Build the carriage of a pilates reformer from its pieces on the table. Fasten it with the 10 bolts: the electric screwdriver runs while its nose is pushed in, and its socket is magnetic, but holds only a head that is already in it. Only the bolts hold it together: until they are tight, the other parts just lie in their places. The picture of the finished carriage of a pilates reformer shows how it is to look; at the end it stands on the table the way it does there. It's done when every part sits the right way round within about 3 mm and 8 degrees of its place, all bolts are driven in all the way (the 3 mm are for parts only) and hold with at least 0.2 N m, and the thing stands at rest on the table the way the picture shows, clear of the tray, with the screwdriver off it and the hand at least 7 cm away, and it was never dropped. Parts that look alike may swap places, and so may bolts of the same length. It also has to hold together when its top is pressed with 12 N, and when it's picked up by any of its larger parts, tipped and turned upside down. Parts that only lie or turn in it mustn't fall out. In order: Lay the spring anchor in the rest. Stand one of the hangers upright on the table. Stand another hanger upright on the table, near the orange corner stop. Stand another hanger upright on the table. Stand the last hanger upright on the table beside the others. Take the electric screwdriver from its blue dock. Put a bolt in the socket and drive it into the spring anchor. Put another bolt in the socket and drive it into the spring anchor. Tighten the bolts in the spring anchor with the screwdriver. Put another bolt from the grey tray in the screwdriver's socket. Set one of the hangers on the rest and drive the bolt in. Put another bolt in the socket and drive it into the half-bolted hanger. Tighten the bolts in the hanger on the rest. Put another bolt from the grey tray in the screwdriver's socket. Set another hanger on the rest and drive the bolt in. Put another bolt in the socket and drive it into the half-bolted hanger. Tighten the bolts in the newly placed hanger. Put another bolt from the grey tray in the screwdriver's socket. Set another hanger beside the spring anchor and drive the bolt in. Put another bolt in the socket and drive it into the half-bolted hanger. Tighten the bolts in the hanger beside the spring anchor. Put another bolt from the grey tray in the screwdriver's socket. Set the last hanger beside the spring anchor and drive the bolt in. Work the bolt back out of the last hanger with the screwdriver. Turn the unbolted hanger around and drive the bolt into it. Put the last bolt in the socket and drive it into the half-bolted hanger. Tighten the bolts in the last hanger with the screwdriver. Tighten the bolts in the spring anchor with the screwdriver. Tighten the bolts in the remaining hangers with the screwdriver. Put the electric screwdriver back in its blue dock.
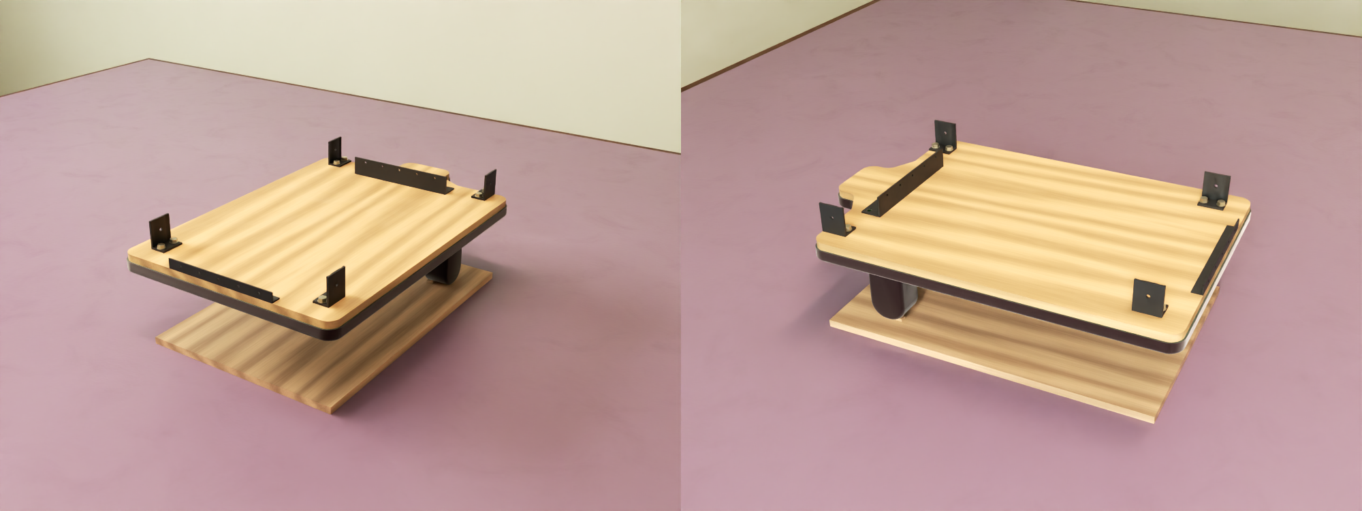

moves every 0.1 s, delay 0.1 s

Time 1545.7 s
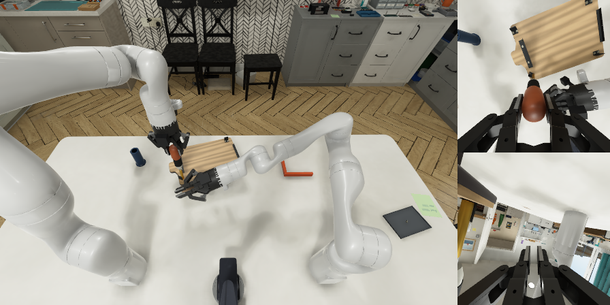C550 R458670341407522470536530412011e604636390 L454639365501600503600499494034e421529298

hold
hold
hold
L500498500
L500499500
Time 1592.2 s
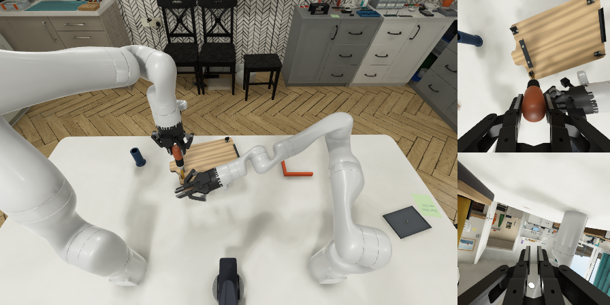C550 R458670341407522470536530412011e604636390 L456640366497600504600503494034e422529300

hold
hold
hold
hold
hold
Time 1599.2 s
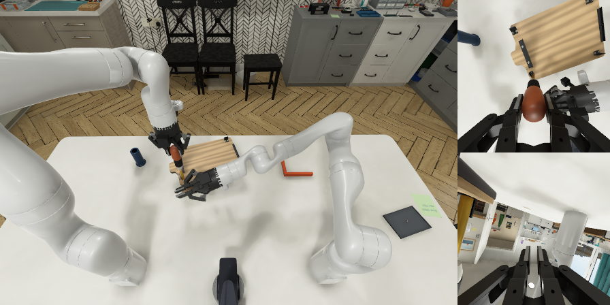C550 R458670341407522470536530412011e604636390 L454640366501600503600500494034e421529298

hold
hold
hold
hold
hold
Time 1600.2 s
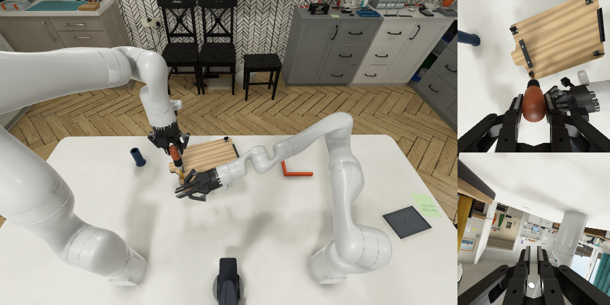C550 R458670341407522470536530412011e604636390 L454640366501600503600499494034e421529298

hold
hold
hold
hold
hold
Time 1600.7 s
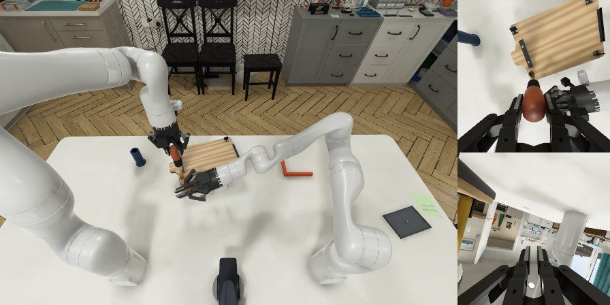C550 R458670341407522470536530412011e604636390 L454640366501600504600499494034e421529298

hold
hold
hold
hold
hold
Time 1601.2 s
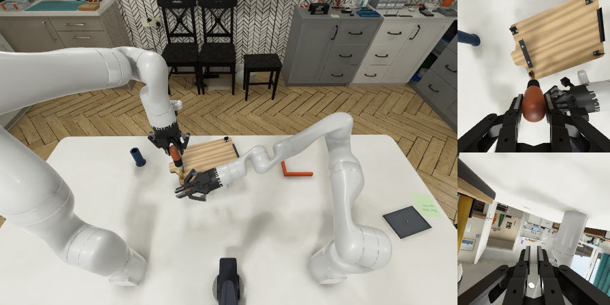C550 R458670341407522470536530412011e604636390 L454640366501600504600499494034e421529298

hold
hold
hold
hold
hold
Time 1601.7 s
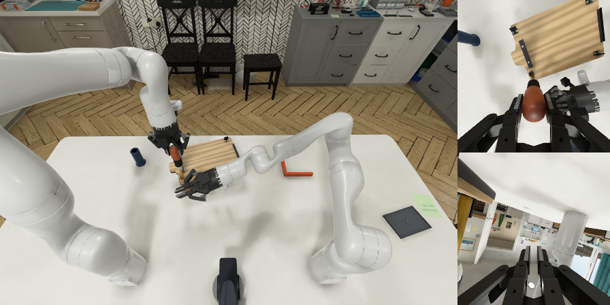C550 R458670341407522470536530412011e604636390 L454640366501600504600499494034e421529298

hold
hold
hold
hold
hold
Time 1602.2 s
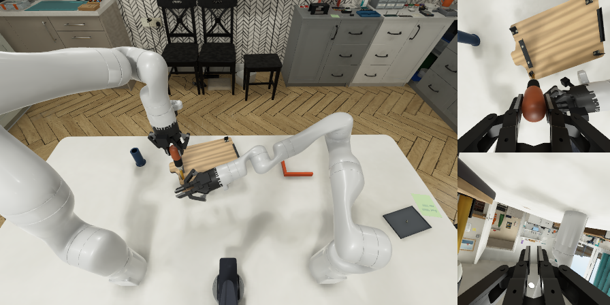C550 R458670341407522470536530412011e604636390 L454640366501600504600499494034e421529298

hold
hold
hold
hold
hold
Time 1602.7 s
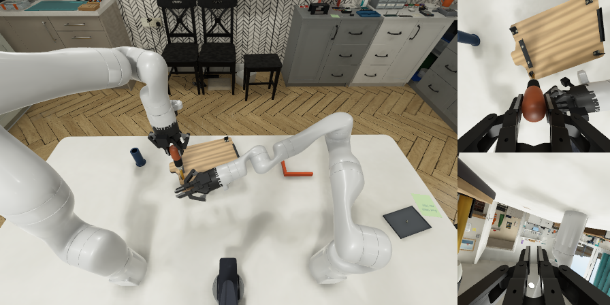C550 R458670341407522470536530412011e604636390 L454640366501600504600499494034e421529298

hold
hold
hold
hold
hold
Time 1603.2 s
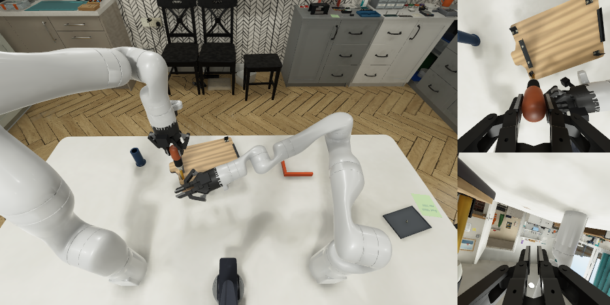C550 R458670341407522470536530412011e604636390 L454640366501600504600499494034e421529298

hold
hold
hold
hold
hold
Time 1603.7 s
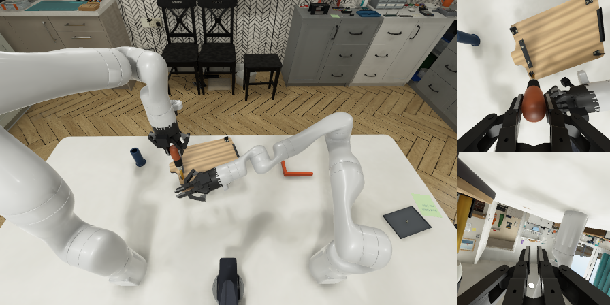C550 R458670341407522470536530412011e604636390 L454640366501600504600499494034e421529298

hold
hold
hold
hold
hold
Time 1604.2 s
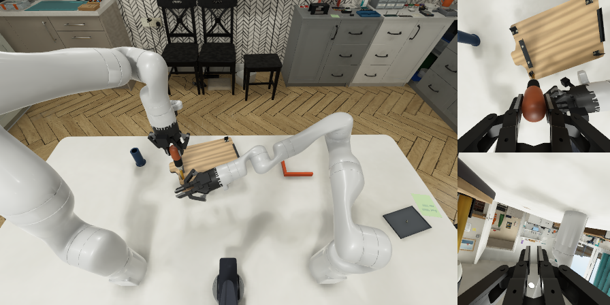C550 R458670341407522470536530412011e604636390 L454640366501600504600499494034e421529298

hold
hold
hold
hold
hold
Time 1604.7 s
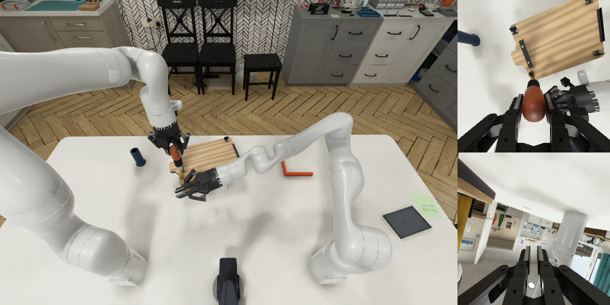C550 R458670341407522470536530412011e604636390 L454640366501600504600499494034e421529298

hold
hold
hold
hold
hold
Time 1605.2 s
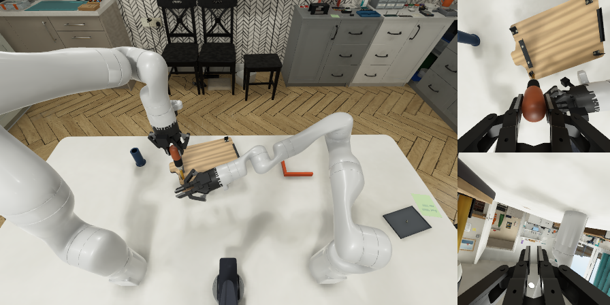C550 R458670341407522470536530412011e604636390 L454640366501600504600499494034e421529298

hold
hold
hold
hold
hold
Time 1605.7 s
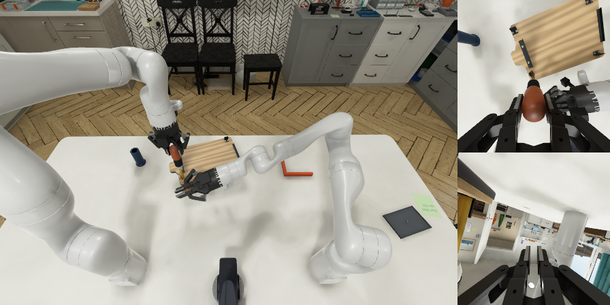C550 R458670341407522470536530412011e604636390 L454640366501600504600499494034e421529298

hold
hold
hold
hold
hold
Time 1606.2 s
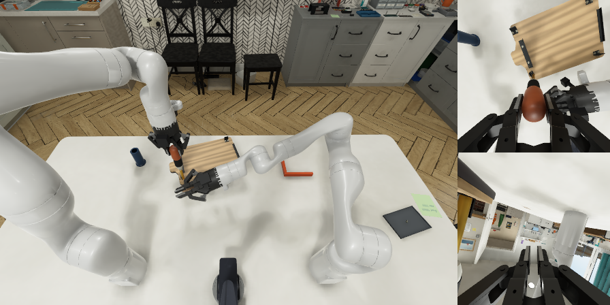C550 R458670341407522470536530412011e604636390 L454640366501600504600499494034e421529298

hold
hold
hold
hold
hold
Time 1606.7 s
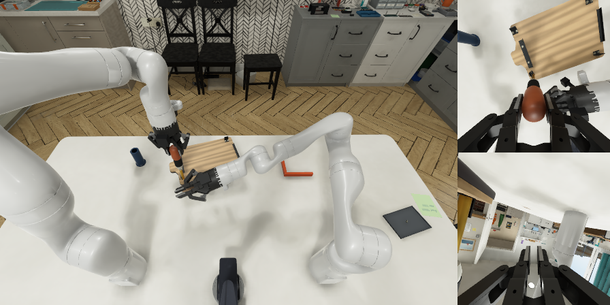C550 R458670341407522470536530412011e604636390 L454640366501600504600499494034e421529298

hold
hold
hold
hold
hold
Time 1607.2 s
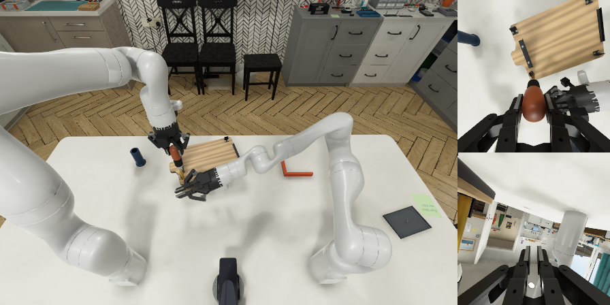C550 R458670341407522470536530412011e604636390 L454640366501600504600499494034e421529298

hold
hold
hold
hold
hold
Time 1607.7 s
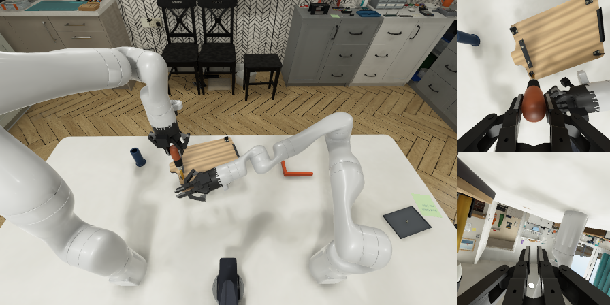C550 R458670341407522470536530412011e604636390 L454640366501600504600499494034e421529298

hold
hold
hold
hold
L500501501
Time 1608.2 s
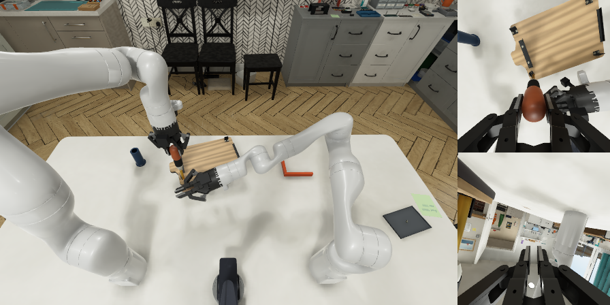C550 R458670341407522470536530412011e604636390 L454640366501600504600499494034e421529298

L500506500
L500508500
hold
L499504501
L499504501
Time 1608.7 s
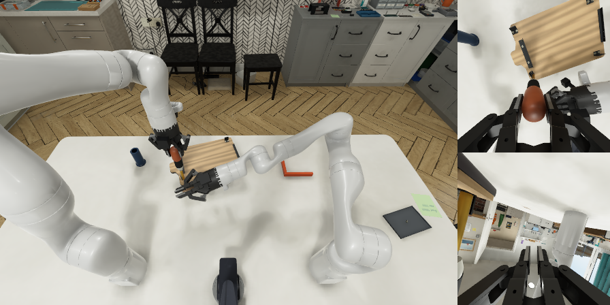C550 R458670341407522470536530412011e604636390 L454642366501600504600499495034e421529298

hold
L499504500
hold
L500503500
L500500500
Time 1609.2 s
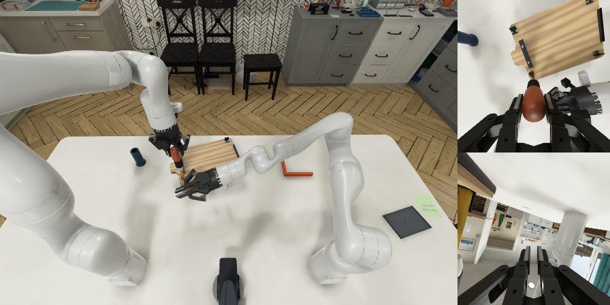C550 R458670341407522470536530412011e604636390 L454642366502600504600498494034e421529298

L500496500
L500493499
L500493500
hold
hold
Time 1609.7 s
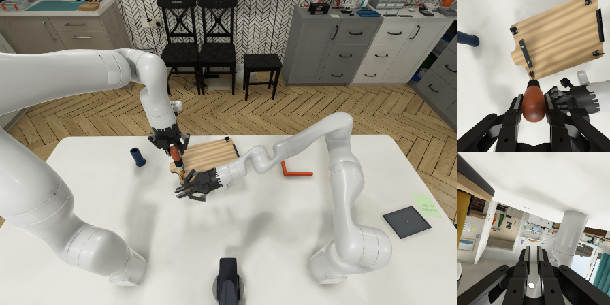C550 R458670341407522470536530412011e604636390 L454641366502600504600498494034e421529298

hold
hold
hold
hold
hold
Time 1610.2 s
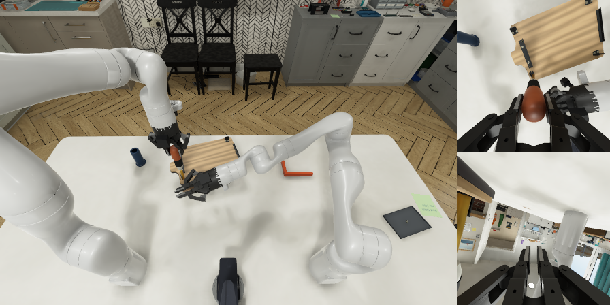C550 R458670341407522470536530412011e604636390 L454640366502600504600499494034e421529298

L500498501
hold
hold
hold
hold
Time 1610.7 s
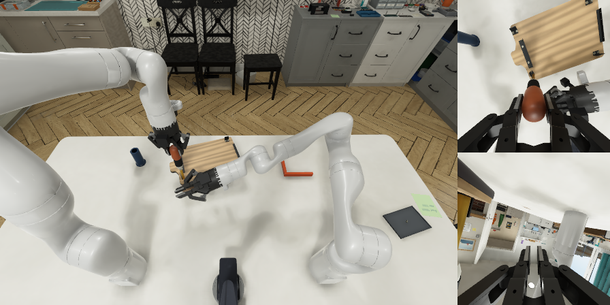C550 R458670341407522470536530412011e604636390 L454640366502600504600499494034e421529298

hold
hold
hold
L500498500
hold
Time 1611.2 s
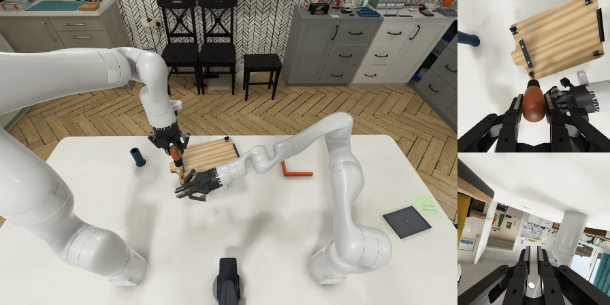C550 R458670341407522470536530412011e604636390 L454640366502600504600499494034e421529298

hold
hold
hold
L500498500500500500500
hold
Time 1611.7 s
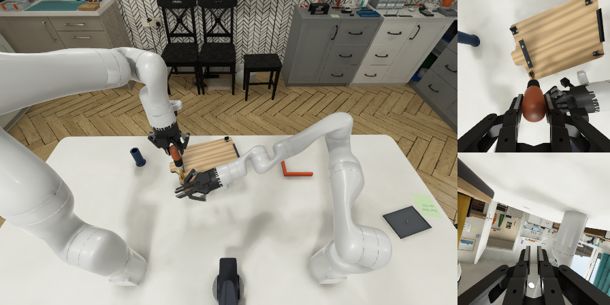C550 R458670341407522470536530412011e604636390 L454640366502600504600499494034e421529298

hold
hold
hold
hold
hold
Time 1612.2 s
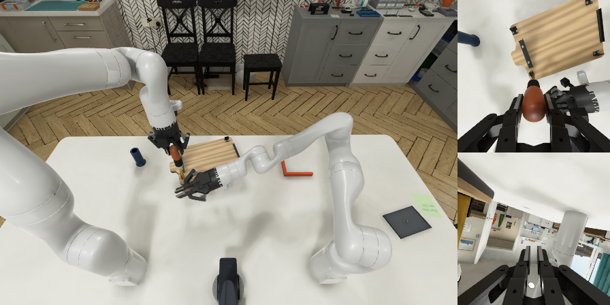C550 R458670341407522470536530412011e604636390 L454640366502600504600499494034e421529298

hold
hold
hold
hold
hold
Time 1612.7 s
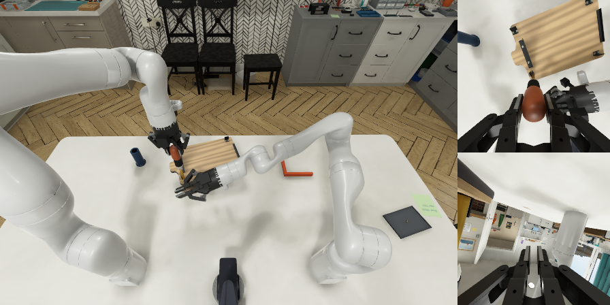C550 R458670341407522470536530412011e604636390 L454640366501600504600499494034e421529298

hold
hold
hold
hold
hold
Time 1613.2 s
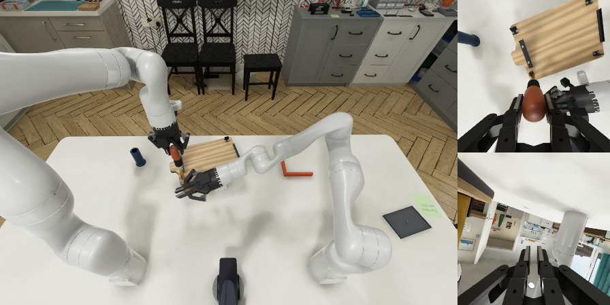C550 R458670341407522470536530412011e604636390 L454640366501600504600499494034e421529298

hold
hold
hold
hold
hold
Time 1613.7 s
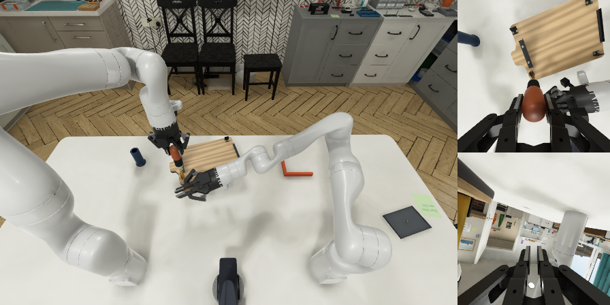C550 R458670341407522470536530412011e604636390 L454640366502600504600499494034e421529298

hold
hold
hold
hold
hold
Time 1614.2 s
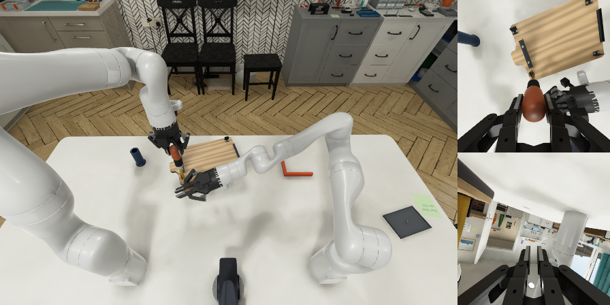C550 R458670341407522470536530412011e604636390 L454640366502600504600499494034e421529298

hold
hold
hold
hold
hold
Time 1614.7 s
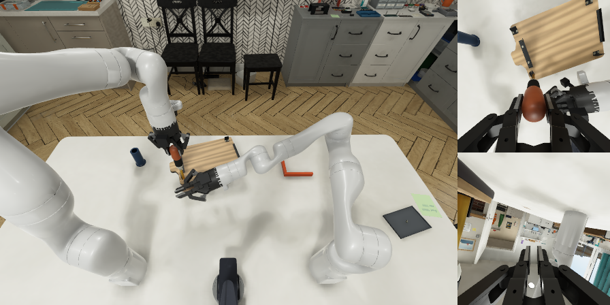C550 R458670341407522470536530412011e604636390 L454640366501600504600499494034e421529298

hold
hold
hold
hold
hold
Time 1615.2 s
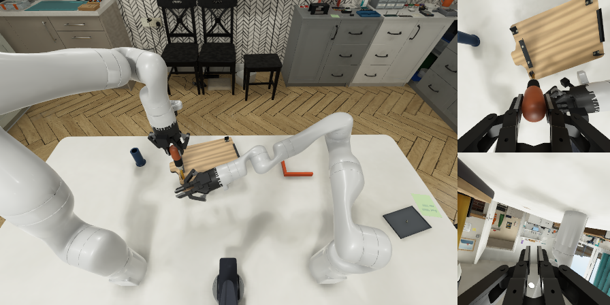C550 R458670341407522470536530412011e604636390 L454640366502600504600499494034e421529298

hold
hold
hold
hold
hold
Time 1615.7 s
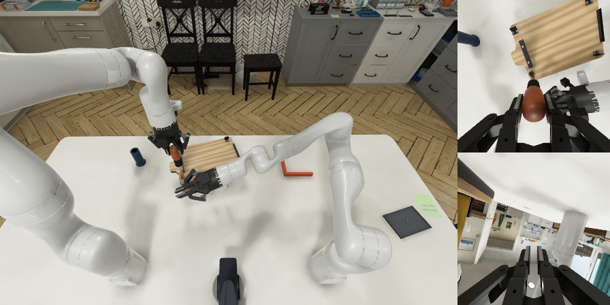C550 R458670341407522470536530412011e604636390 L454640366502600504600499494034e421529298

hold
hold
hold
hold
hold
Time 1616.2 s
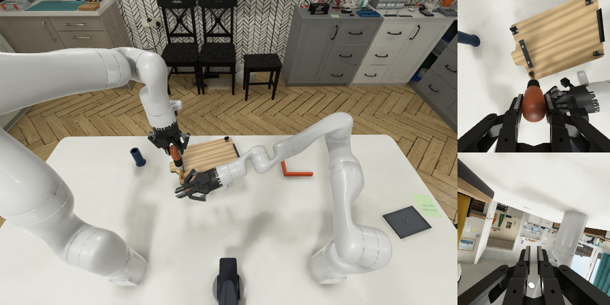C550 R458670341407522470536530412011e604636390 L454640366501600504600499494034e421529298

hold
hold
hold
hold
hold
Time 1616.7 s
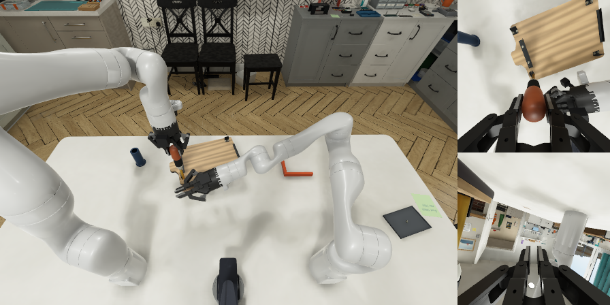C550 R458670341407522470536530412011e604636390 L454640366502600504600499494034e421529298

hold
hold
hold
hold
hold
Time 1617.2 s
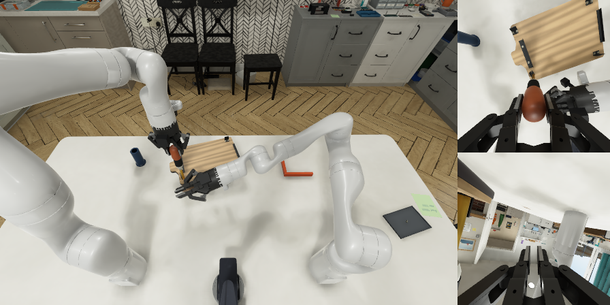C550 R458670341407522470536530412011e604636390 L454640366502600504600499494034e421529298

hold
hold
hold
hold
hold
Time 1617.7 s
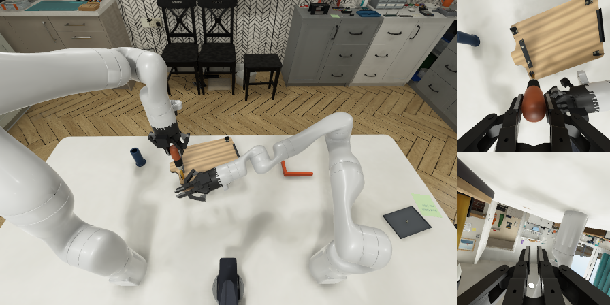C550 R458670341407522470536530412011e604636390 L454640366501600504600499494034e421529298

hold
hold
hold
hold
hold
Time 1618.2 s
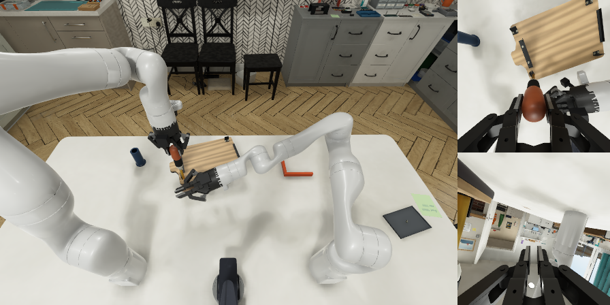C550 R458670341407522470536530412011e604636390 L454640366502600504600499494034e421529298

hold
hold
hold
hold
hold
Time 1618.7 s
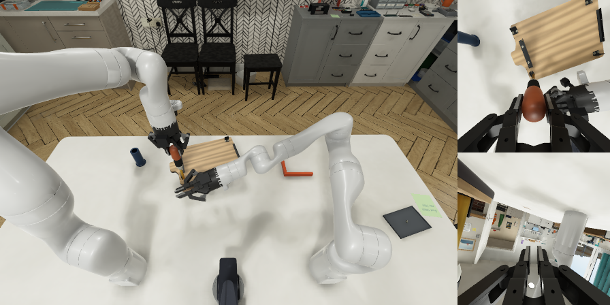C550 R458670341407522470536530412011e604636390 L454640366502600504600499494034e421529298

hold
hold
hold
hold
hold
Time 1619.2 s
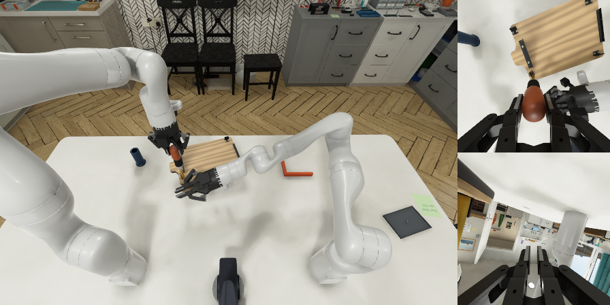C550 R458670341407522470536530412011e604636390 L454640366502600504600499494034e421529298

hold
hold
hold
hold
hold
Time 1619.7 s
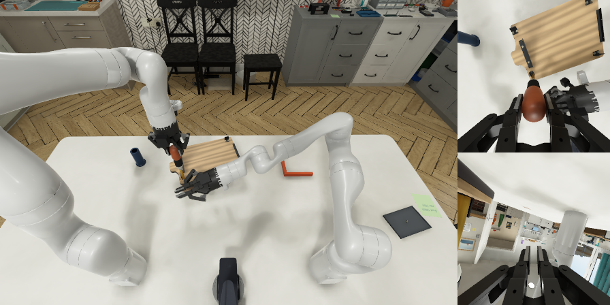C550 R458670341407522470536530412011e604636390 L454640366502600504600499494034e421529298

hold
hold
hold
hold
hold
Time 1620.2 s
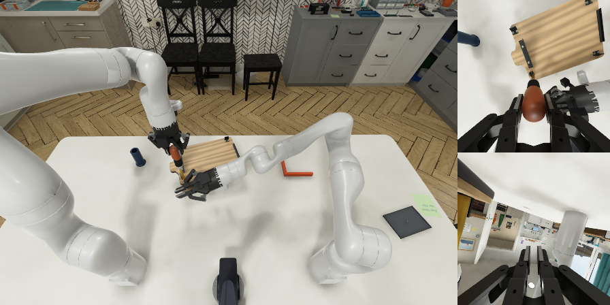C550 R458670341407522470536530412011e604636390 L454640366502600504600499494034e421529298

hold
hold
hold
hold
hold
